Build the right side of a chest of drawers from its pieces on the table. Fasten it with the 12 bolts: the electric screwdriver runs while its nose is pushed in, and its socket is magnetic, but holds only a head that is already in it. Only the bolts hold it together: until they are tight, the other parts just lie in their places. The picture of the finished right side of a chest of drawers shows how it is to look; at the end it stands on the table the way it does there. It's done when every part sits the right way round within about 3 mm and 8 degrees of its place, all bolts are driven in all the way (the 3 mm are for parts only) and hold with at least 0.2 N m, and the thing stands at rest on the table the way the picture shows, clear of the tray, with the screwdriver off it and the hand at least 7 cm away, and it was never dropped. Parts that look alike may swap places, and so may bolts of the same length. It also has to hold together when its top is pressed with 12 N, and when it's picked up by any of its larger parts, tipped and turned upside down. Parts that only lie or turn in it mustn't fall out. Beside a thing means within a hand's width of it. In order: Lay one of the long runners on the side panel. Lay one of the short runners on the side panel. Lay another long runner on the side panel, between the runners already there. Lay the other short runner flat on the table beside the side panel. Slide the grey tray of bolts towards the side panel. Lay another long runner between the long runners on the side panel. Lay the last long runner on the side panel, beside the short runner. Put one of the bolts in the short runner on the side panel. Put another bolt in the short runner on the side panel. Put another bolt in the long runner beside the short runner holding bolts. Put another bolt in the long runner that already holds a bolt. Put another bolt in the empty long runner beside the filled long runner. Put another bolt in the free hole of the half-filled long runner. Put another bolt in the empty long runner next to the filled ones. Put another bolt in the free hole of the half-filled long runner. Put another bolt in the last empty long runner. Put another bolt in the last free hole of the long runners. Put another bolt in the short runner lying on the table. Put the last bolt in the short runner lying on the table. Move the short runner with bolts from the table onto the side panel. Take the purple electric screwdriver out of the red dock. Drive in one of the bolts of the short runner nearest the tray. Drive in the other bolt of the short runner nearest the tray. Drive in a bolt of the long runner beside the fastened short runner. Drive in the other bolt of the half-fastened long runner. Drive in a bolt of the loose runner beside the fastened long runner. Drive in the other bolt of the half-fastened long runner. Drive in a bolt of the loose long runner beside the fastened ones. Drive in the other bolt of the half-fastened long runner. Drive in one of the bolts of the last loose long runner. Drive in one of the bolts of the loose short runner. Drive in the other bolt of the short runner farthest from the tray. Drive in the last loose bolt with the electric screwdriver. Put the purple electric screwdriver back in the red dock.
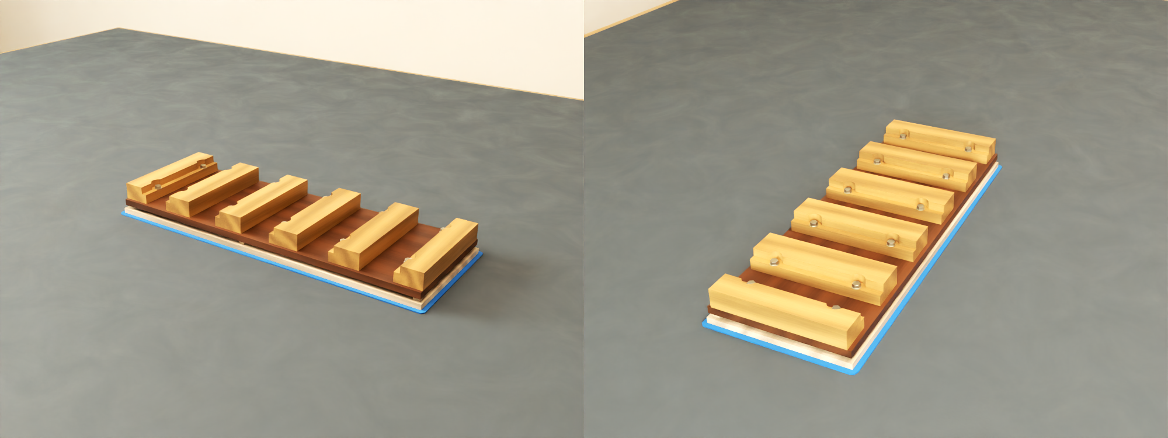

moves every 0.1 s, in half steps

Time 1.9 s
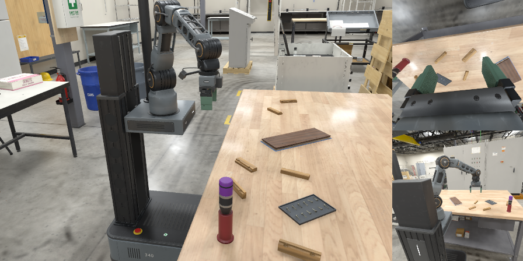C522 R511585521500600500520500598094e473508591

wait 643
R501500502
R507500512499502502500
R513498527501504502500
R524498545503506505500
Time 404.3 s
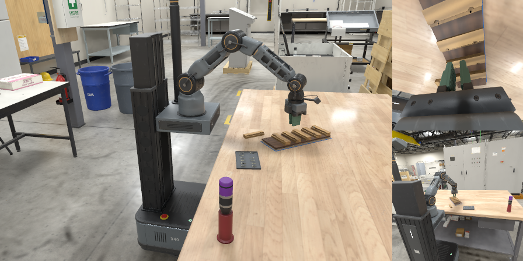C522 R610633586502600506528505404013e544540617

R404500443492514539500
R406500444492512539500
R406500444492512539500
R406502444492514539500
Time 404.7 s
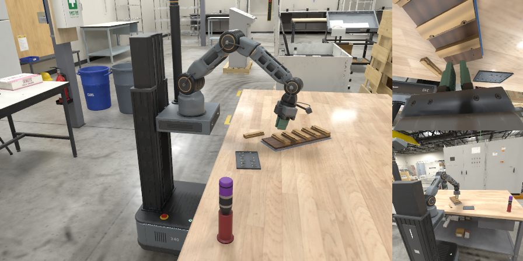C522 R591633575476597502517507402013e542540613

R405500442492514539500
R406500440492512539500
R404500439492512539500
R406502444492512539500
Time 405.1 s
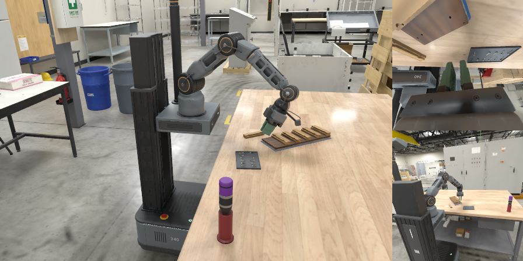C522 R573633565454589501508505400013e540543606

R408504447493512537500
R411512450494510532500
R417522451494508525500
R431532458497506518500
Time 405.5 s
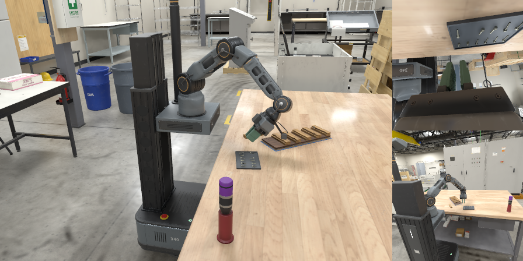C522 R552635553433574502498501400013e538547599

R448538465497502510500
R466532475499500504500
R479524485
R492512493
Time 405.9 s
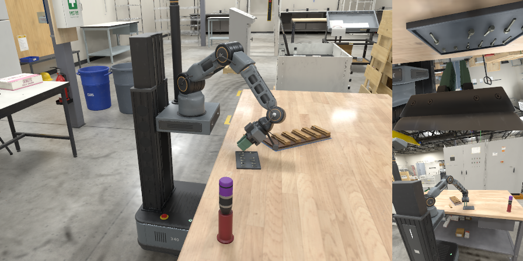C522 R544642547429571503496500400013e537551594

hold
hold
hold
R500500500
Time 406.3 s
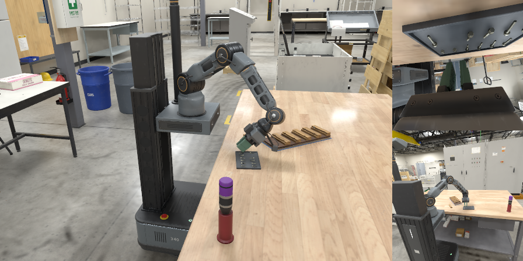C522 R544642547429571503497500400013e537551594

hold
hold
hold
hold
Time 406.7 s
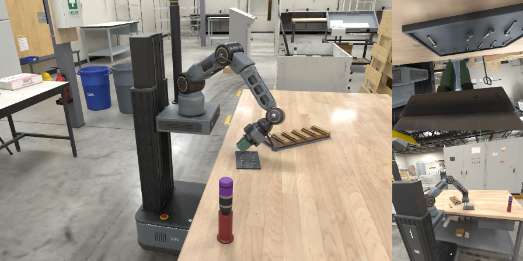C522 R544642547429571503497500400013e537551594

hold
hold
hold
hold
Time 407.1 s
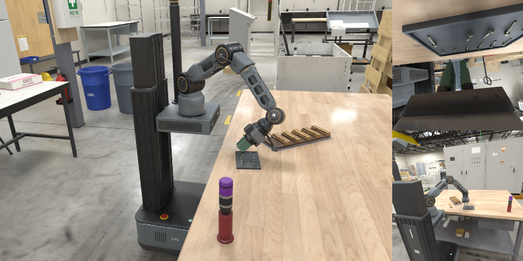C522 R544642547429571503497500400013e537551594

hold
hold
hold
hold
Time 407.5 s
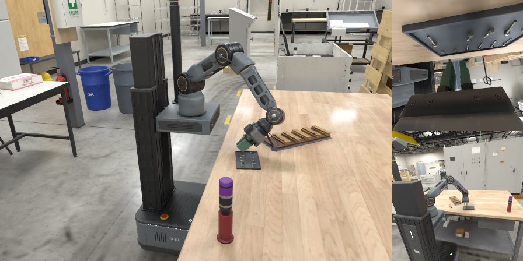C522 R544642547429571503497500400013e537551594

hold
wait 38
R501504498
R502508499
R502514501
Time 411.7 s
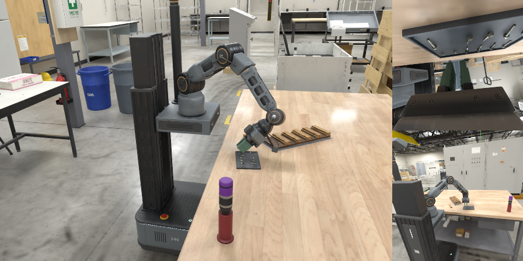C522 R544643547429571503497500400013e537552593

R500518500
R500520500
R501518498
R502512501
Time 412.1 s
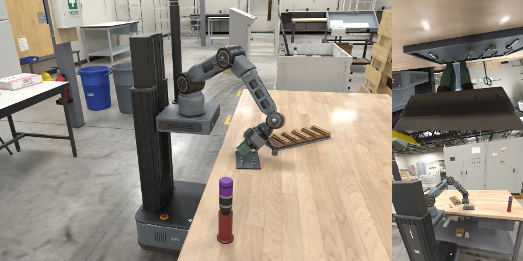C522 R544647547429571503497500400013e538554592

R500508500
R500504500
hold
R501502498
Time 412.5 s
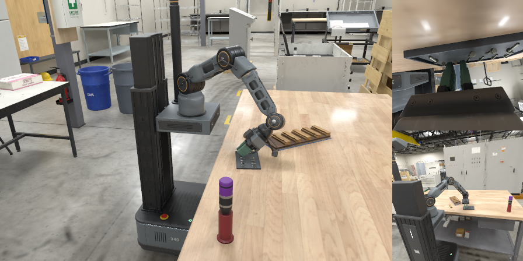C522 R544648547429571503497500400013e538555592

R500502500500500500487
R500500500
hold
hold
hold
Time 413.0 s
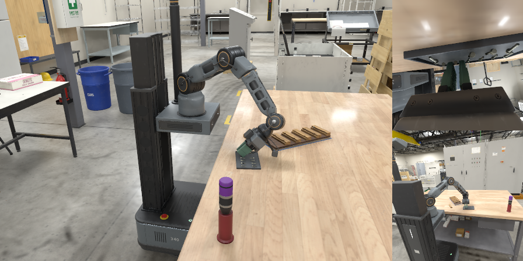C522 R544648547429571503497500400007e538555592

hold
hold
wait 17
R500494500
R500486500
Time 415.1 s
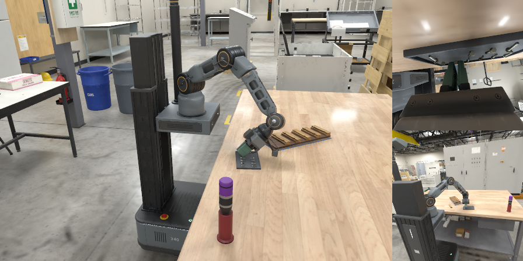C522 R544648547429571503497500400006e538555592

R502480501
R503480503
R513472506
R524460511
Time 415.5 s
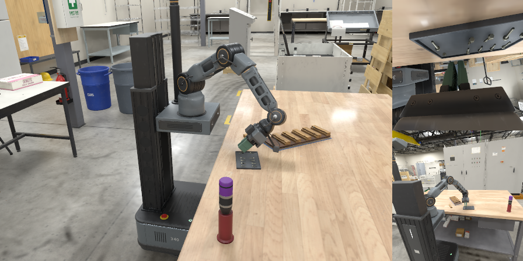C522 R546642547429571502497500400006e537552594

R543452517501498496500
R559452526501496490500
R578462532503494482500
R591474538506492475500
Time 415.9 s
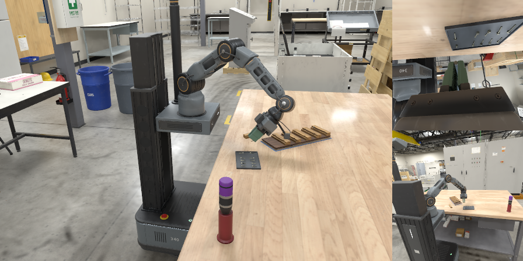C522 R557634552434575501500501400006e539548599

R599488539507490469500
R603498540507488463500
R606502543509486459500
R605502545507486458500
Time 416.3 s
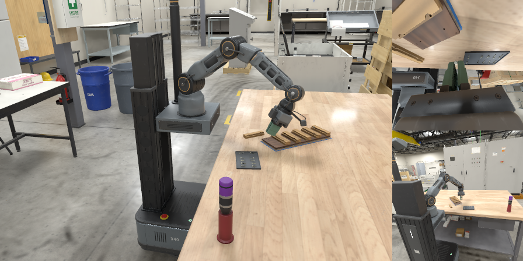C522 R581632562458591501511506401006e542546605

R605502545507488458500
R607500546509488459500
R608500544509486459500
R606500543509486459500
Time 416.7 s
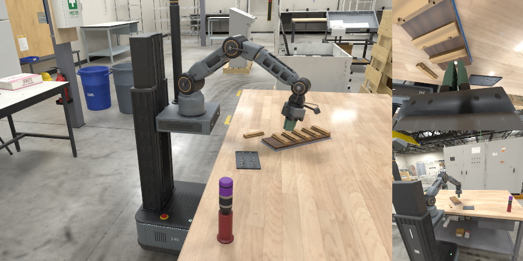C522 R603632571486599503522506403006e545546610

R606500543509488459500
R606496543509488459500
R605498545509486459500
R605502547506486460500
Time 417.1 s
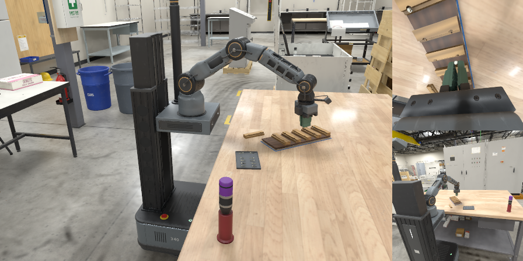C522 R625632580513599508533504406006e549548613

R600510543506490466500
R594522541506492473500
R579532535504494480500
R561536525
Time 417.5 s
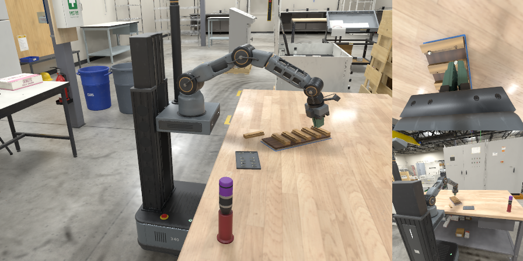C522 R643636588529595513538501408006e556557614

R540532514499500496500
R521526506
R508516502501500498500
hold
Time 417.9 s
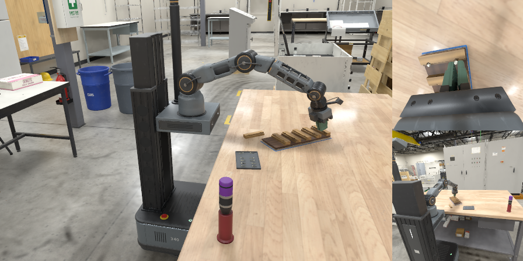C522 R647641590530595513538500408006e559563615

hold
hold
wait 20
R500504500
R499510502
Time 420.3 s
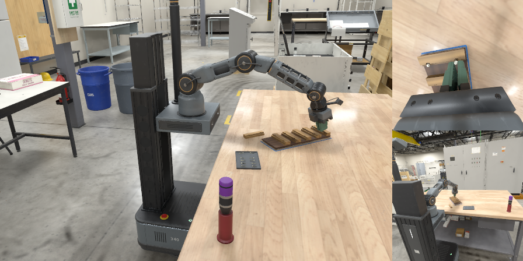C522 R647641590530594513538500408006e559563615

R499514502
R500514500
R500512500
R502508501
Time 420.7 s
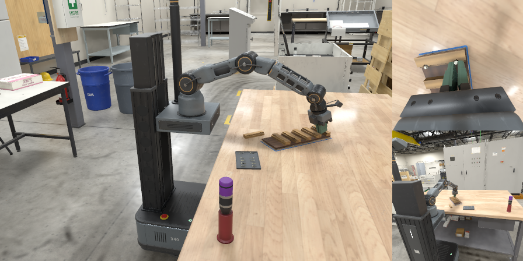C522 R647644590530594513538500408006e560565615

R501506502
hold
R498502499
R499502498
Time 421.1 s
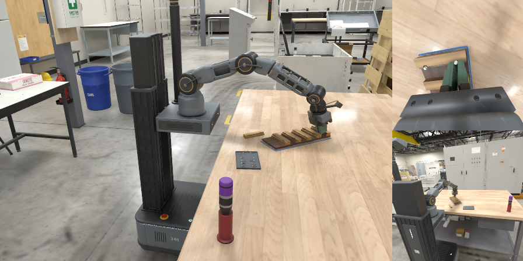C522 R647645590530594513538500408006e560565615

hold
R502502499
hold
R502502501
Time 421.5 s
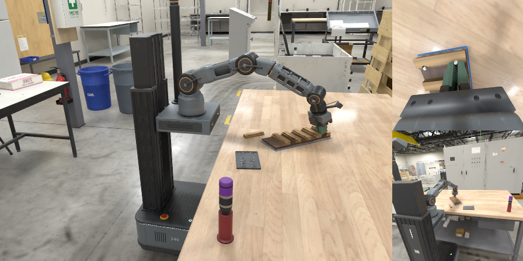C522 R647645590530594513538500408006e560566614

hold
hold
R500500500
R500502500
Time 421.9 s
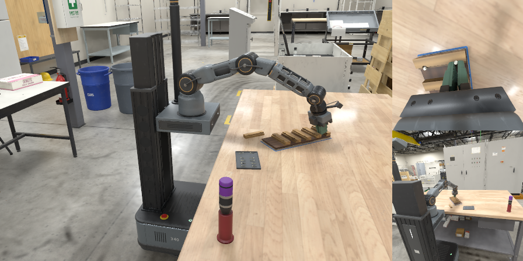C522 R647645590530595513538500408006e560566615

hold
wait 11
R500502500500500500514
R500502500500500500505
hold
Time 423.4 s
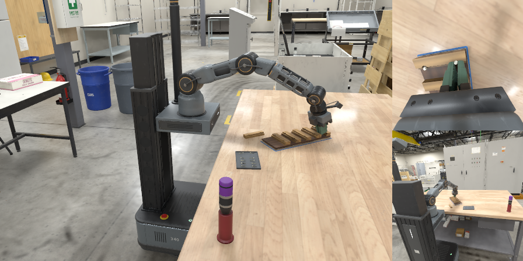C522 R647645590530594513538500408006e560566614

hold
hold
hold
hold
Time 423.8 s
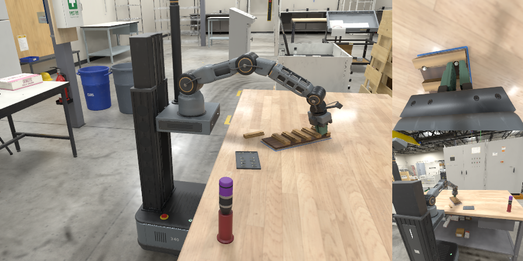C522 R647645590530594513538500408011e560566614

hold
hold
hold
hold
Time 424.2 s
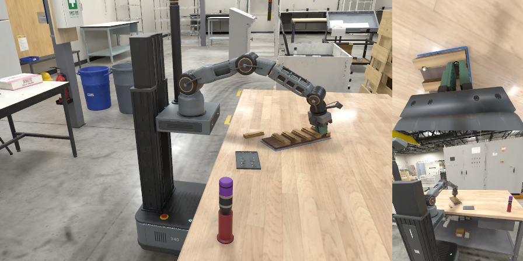C522 R647645590530594513538500408011e560566615

hold
hold
hold
hold
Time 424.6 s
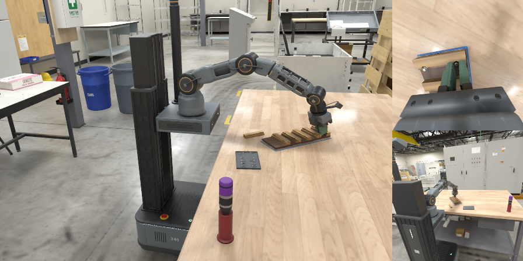C522 R647645590530594513538500408011e560566615

hold
hold
hold
hold
